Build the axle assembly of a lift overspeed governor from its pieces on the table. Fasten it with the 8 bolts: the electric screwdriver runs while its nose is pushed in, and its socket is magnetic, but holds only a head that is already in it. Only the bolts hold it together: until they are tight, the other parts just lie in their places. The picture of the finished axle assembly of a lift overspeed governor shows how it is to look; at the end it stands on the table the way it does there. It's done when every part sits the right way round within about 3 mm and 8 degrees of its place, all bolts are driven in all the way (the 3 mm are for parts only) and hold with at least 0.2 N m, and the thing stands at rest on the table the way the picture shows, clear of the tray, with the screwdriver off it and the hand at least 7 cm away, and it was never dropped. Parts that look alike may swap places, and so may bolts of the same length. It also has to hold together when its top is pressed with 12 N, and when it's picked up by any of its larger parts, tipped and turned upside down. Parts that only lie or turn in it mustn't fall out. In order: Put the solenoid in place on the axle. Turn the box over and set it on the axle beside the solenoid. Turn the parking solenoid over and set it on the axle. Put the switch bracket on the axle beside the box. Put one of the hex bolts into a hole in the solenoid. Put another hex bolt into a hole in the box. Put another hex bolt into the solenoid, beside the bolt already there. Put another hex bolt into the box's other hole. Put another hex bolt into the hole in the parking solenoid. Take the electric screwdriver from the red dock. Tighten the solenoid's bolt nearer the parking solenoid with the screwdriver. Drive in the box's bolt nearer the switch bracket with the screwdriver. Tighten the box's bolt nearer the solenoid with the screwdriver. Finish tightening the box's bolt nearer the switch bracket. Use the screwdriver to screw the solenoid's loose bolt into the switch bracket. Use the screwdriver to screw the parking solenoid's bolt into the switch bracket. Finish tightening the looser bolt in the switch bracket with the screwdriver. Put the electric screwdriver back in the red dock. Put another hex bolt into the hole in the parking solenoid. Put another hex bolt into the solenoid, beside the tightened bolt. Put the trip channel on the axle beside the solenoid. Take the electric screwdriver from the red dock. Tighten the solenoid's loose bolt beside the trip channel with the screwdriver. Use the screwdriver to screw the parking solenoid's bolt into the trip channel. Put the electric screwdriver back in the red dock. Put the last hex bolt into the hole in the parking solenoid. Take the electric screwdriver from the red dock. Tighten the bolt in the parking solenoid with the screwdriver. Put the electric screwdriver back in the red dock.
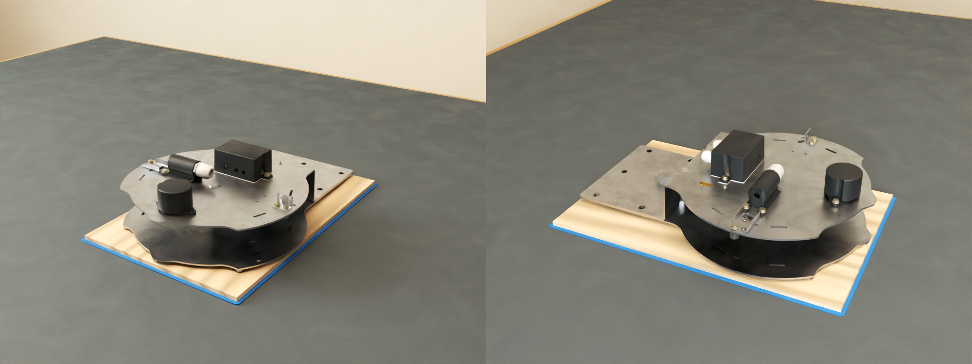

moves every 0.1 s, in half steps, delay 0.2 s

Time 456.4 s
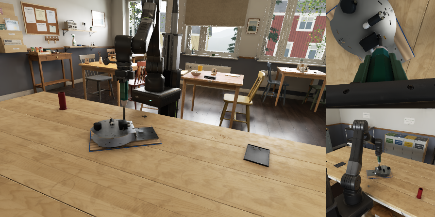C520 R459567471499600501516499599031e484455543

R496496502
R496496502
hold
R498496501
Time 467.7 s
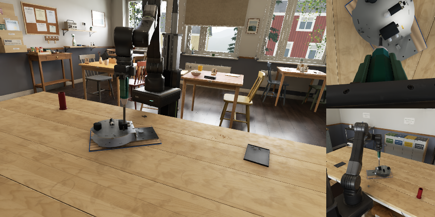C520 R462559454499600501516499599031e485461535

R496522502
R497520504
R498514505
R498508505
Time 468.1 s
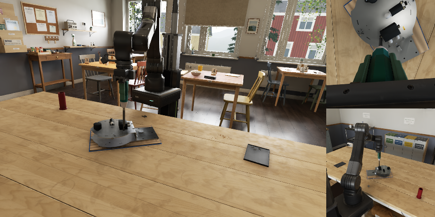C520 R462564454499600501516499599031e485462533

R499504503
R499502503
R499502503
R499504503
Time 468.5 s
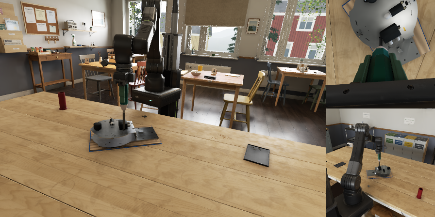C520 R462566454499600501516499599031e485463532

R499506503
hold
R499504503
R499504503
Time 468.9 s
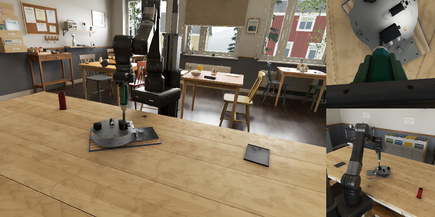C520 R462567454499600501516499599031e485463532

hold
R499502503
R499500503
hold
